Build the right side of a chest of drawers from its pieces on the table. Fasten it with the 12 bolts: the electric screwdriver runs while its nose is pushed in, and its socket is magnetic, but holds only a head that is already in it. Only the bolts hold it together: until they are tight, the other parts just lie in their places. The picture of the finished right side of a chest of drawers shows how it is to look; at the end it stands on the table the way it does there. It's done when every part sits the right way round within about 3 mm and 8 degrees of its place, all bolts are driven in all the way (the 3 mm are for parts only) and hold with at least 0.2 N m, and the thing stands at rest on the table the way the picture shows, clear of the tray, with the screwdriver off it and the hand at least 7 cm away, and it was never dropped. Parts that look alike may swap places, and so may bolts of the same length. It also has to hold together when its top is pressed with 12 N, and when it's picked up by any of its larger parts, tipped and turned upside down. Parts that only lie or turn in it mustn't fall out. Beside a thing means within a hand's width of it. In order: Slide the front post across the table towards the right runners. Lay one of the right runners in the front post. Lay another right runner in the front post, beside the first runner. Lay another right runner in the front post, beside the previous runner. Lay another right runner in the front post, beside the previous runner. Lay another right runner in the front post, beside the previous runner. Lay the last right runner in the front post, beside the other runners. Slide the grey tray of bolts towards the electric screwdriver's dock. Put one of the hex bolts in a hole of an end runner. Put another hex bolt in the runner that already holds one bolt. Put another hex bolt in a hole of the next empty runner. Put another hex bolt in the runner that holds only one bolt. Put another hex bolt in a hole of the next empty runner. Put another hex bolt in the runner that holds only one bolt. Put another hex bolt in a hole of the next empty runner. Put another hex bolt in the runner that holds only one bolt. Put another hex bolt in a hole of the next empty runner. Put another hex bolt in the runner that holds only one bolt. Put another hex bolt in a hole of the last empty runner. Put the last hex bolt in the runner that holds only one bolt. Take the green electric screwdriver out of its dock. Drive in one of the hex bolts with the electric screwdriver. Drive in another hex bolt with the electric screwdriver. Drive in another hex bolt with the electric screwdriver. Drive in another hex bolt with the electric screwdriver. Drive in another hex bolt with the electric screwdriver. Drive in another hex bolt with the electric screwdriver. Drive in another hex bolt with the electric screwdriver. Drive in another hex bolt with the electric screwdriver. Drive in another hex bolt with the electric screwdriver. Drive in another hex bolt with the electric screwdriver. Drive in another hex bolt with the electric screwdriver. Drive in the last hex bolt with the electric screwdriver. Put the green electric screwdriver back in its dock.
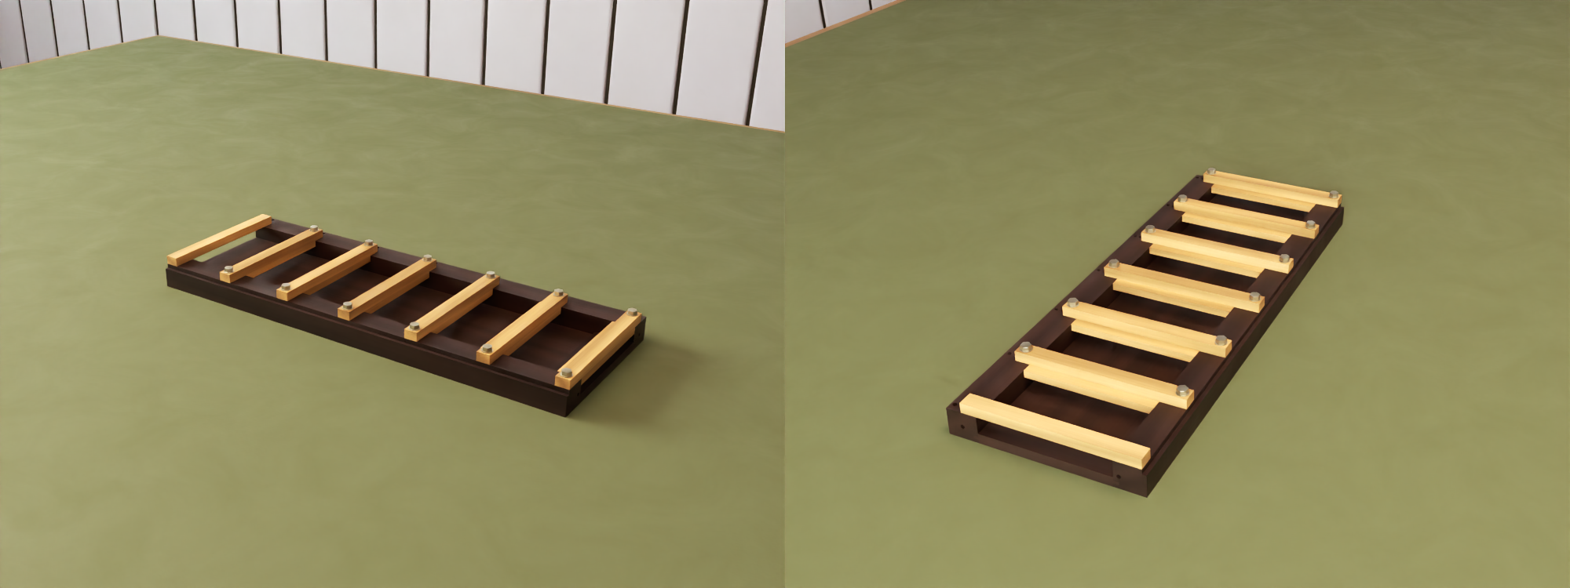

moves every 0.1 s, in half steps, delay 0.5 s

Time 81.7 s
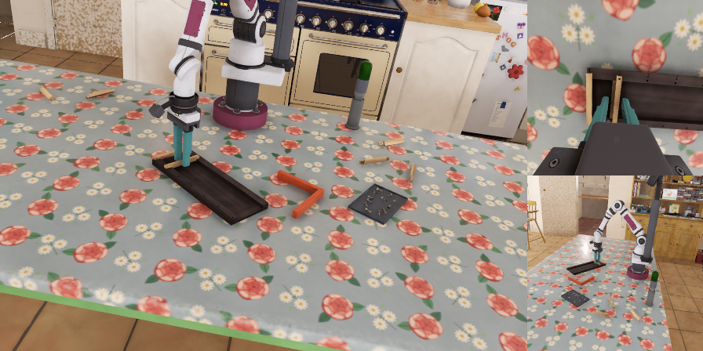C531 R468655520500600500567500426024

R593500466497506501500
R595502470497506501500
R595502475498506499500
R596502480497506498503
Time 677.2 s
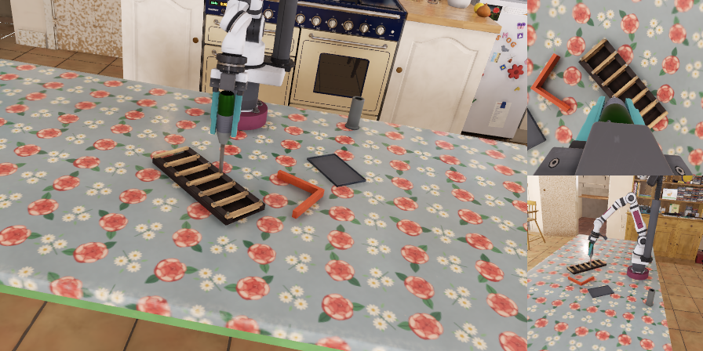C531 R492627506498597477401500510037

R499506502
hold
hold
hold
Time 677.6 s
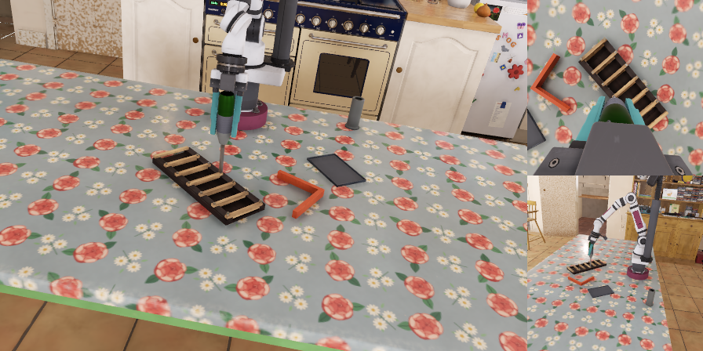C531 R492627506498597477401500510037

R500506500
hold
hold
hold
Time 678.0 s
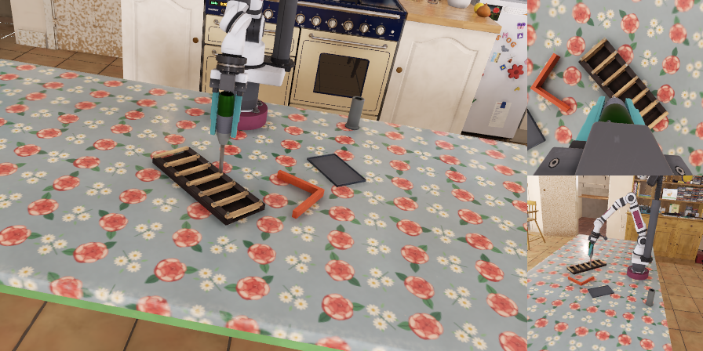C531 R492628506498597477401500510037

hold
R500506500
hold
hold
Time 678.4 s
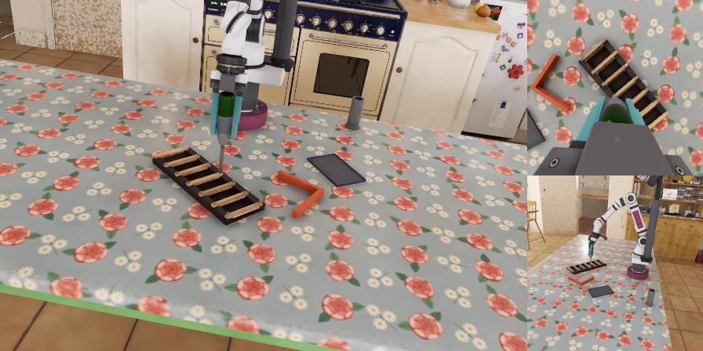C531 R492628506498597477401500510037

R499506502
hold
hold
hold
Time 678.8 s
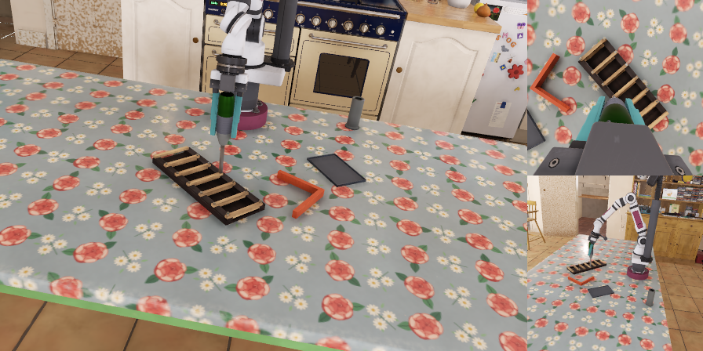C531 R492628506498597477401500510037

hold
hold
hold
hold
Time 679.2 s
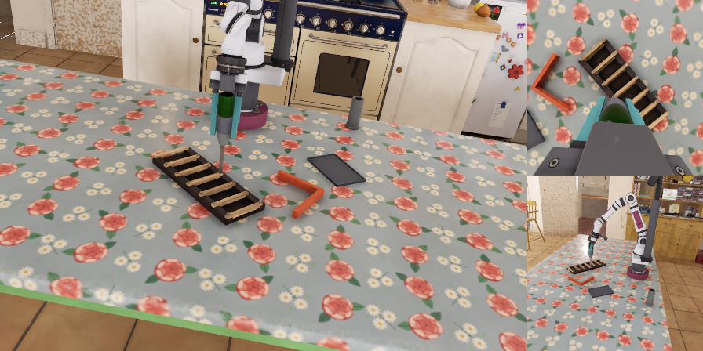C531 R492628506498597477401500510037

hold
hold
hold
hold
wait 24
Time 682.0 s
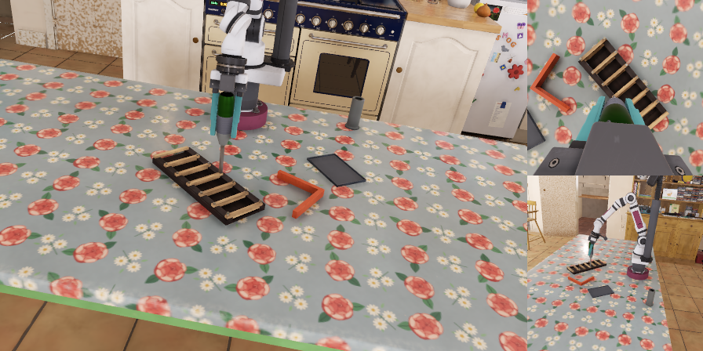C531 R492628506498597477401500510037

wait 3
R500504500
R500500500
R501496498502500501500
R506496495507500504500
R511498488509500508500
R513498485510500510500
R513500485510498510500
R513500485510498510500
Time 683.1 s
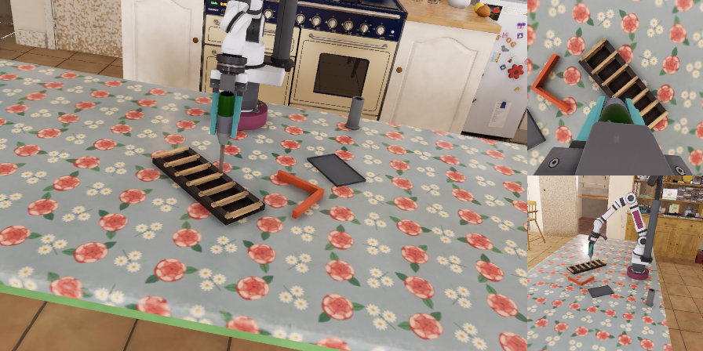C531 R493627506498597478401500510037

R513500485510500510500
R511502483510500510500
R510502485512500511500
R512504486512500511500
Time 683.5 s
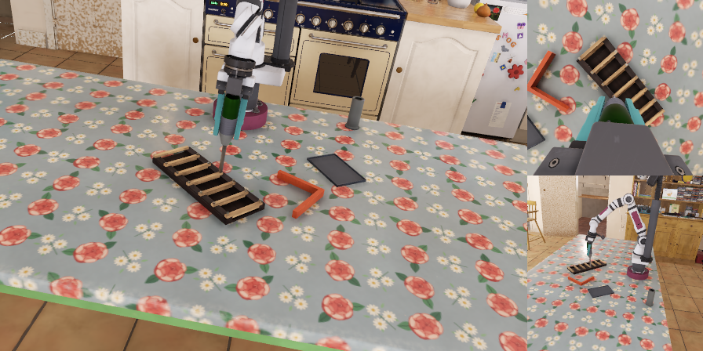C531 R495627503489599488401490510037

R512504486512498511500
R510504485512498511500
R510504485511500512500
R509502487509500511500
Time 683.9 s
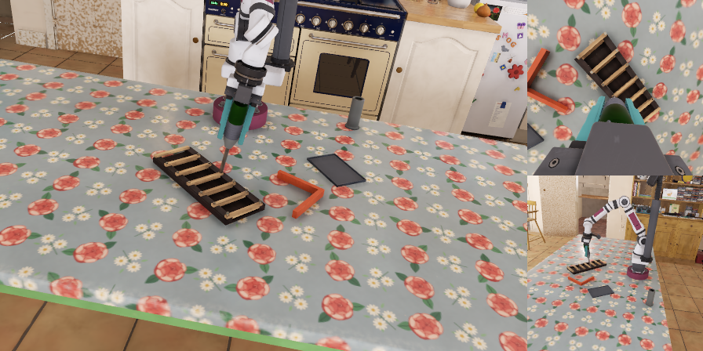C531 R497628500481598499402481508037

R508496491509500508500
R505484496507500504500
R501474498
R501464498498498496500
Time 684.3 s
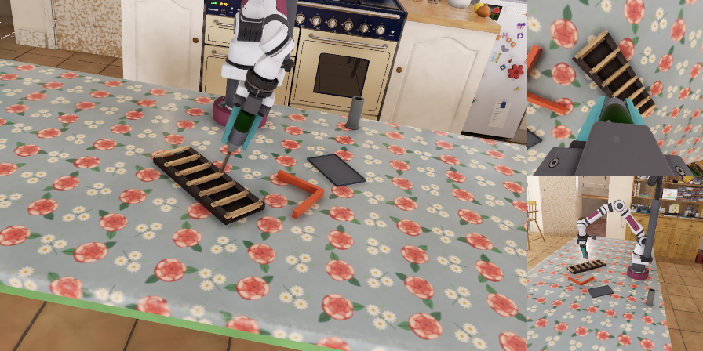C531 R499629497472595509404471506037

R499462497494496491500
R499470497488494485500
R498480496483494479500
R498486496480494477500
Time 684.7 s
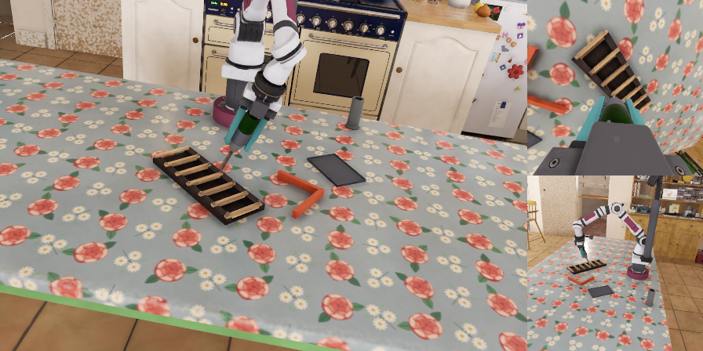C531 R500626496468594513406467504037

R499488497479496478500
R501490498477496480500
R501492498476498481500
R501498498478498485500
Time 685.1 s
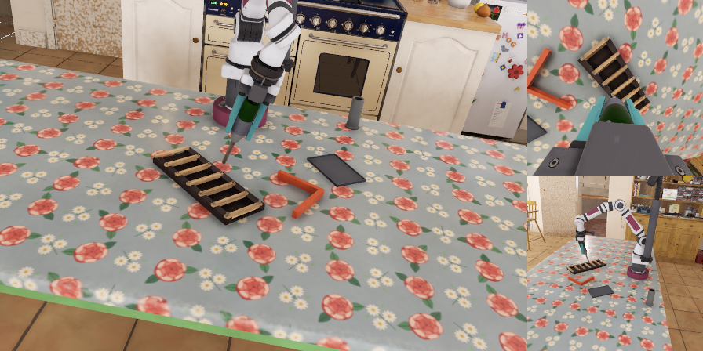C531 R500620495478598504402478503037

R501504498482500490500
R500512500490500493500
R499516502
R500510500
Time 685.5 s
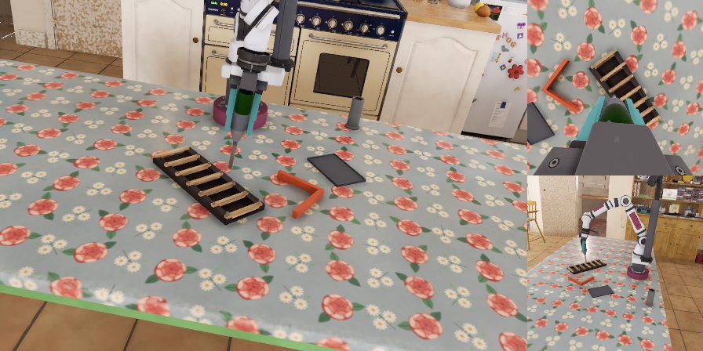C531 R501619495494599486400495502037

hold
hold
hold
hold
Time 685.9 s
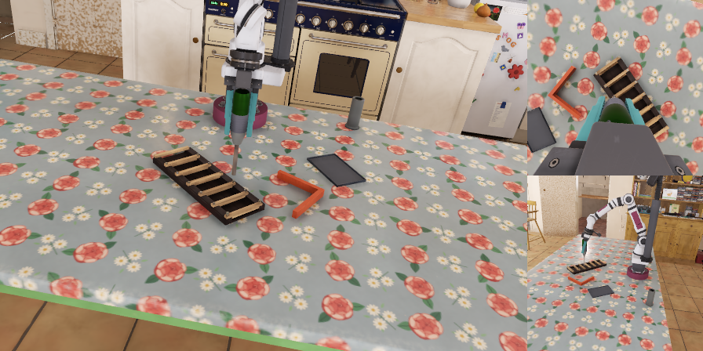C531 R501622494500597477400500502037

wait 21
R501500503
R501502506
R501504506
R501506506
R501508506
R501506503
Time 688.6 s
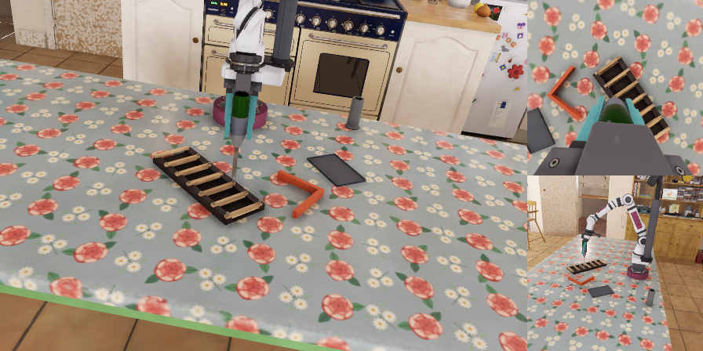C531 R501622495500597477400500502037

R500504500
R499502497
R501502498
R500500500
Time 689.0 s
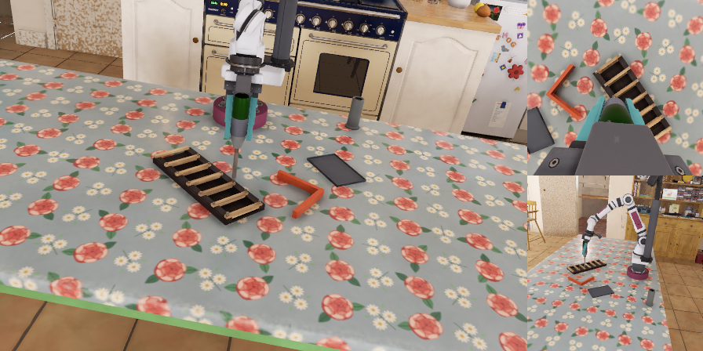C531 R501624496500597477400500502037

R499500502
hold
R498502503
hold
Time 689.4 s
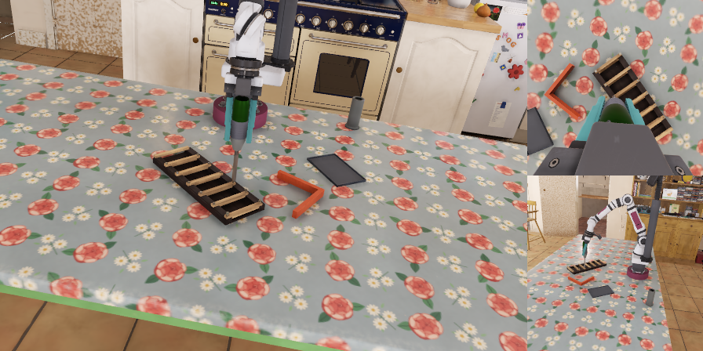C531 R501625495500597478400500502037

R498504503
R498504503
R498504503
hold
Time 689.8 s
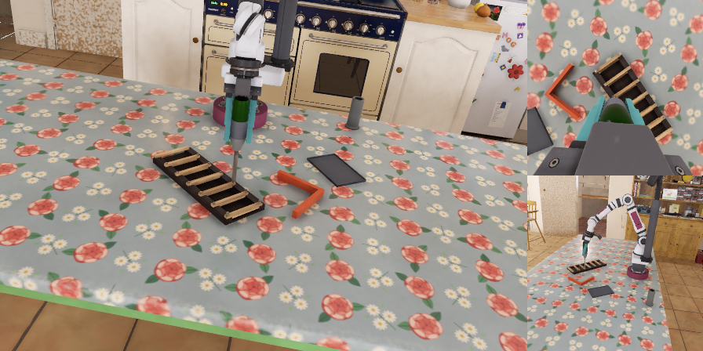C531 R501625496500597477400501502037

hold
hold
hold
hold
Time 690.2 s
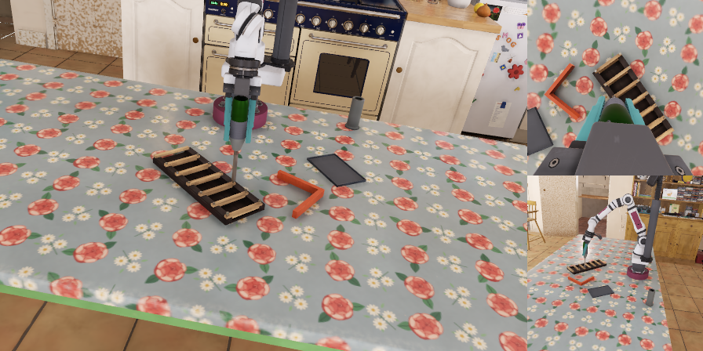C531 R501625496501597476400501502037

hold
hold
hold
hold
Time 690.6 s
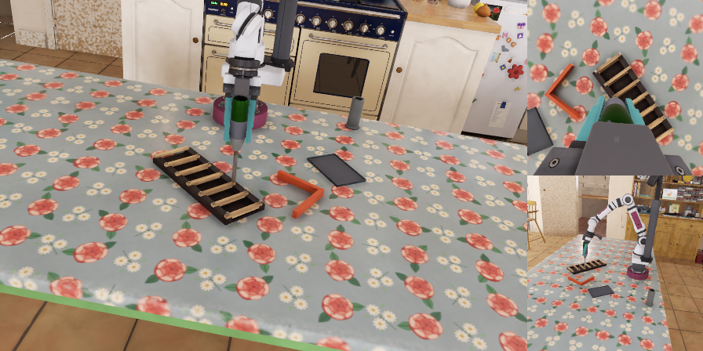C531 R501625496501597476400501502037

hold
R498504503
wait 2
R497504505
hold
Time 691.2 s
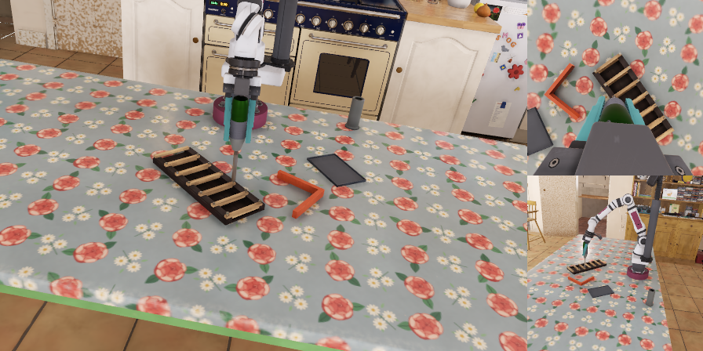C531 R501625496501597476400501502037

hold
hold
hold
hold
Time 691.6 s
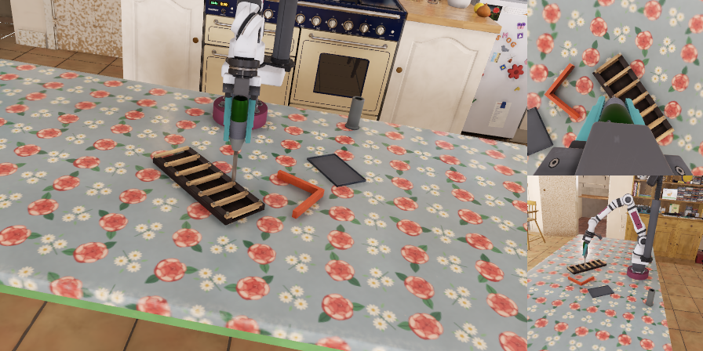C531 R501626496501597476400502502037

hold
hold
hold
hold
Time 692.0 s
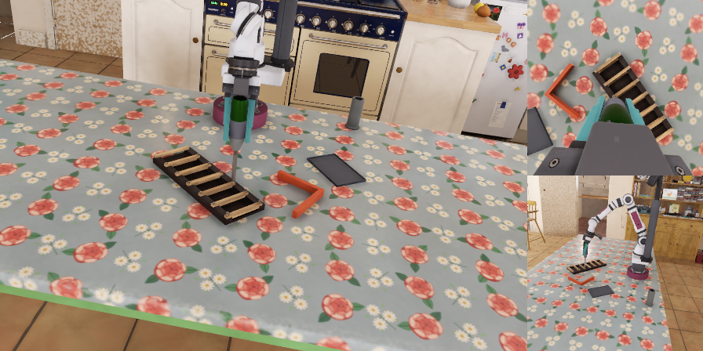C531 R500625496501597476400502502037

hold
R499504504
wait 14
R499506504
hold
R499506504
hold
R498508503
hold
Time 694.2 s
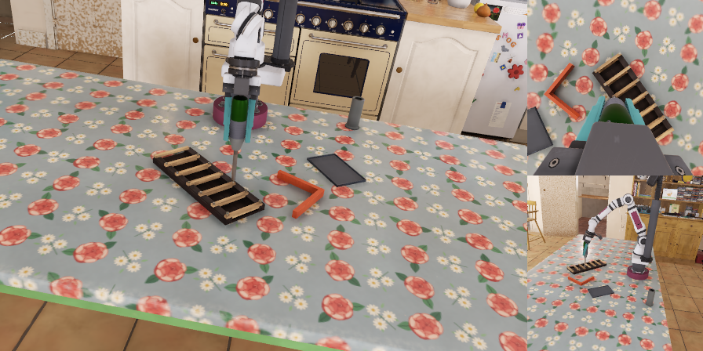C531 R501626496501597476400501502037

R499508504
hold
R498508503
R498508503
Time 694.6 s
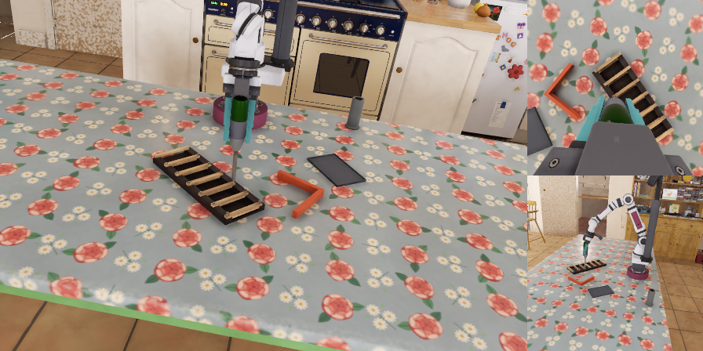C531 R501626496501597476400501502037

hold
R499508504
hold
hold
